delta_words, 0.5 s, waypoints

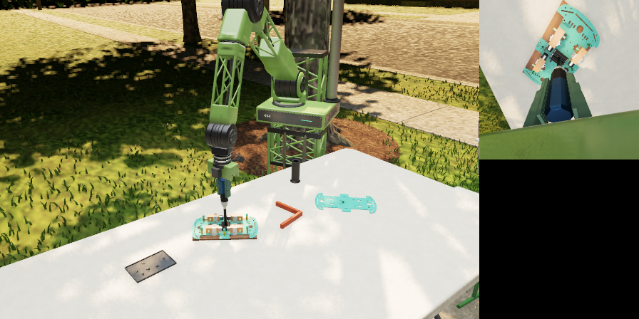R -76 727 1292, 0 100 0, 78 0 -63, 28. Base. Camera 1641, -1 41 91, 100 2 0

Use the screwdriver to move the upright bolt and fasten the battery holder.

R down 4 tipaway 0 close 13 B500500500
